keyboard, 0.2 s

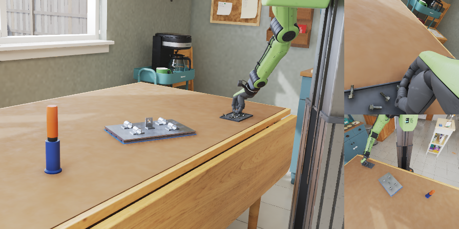R 325 465 1869, -14 99 -3, -25 -1 97, 0, tips 18 39 106, 19 53 108, 7 43 73, -10 40 65. Base. Camera 466, 1 25 97, 100 -5 0

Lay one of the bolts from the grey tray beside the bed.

> r1 thumb 0 1 0 middle 0 0 -1 ring 0 0 -1
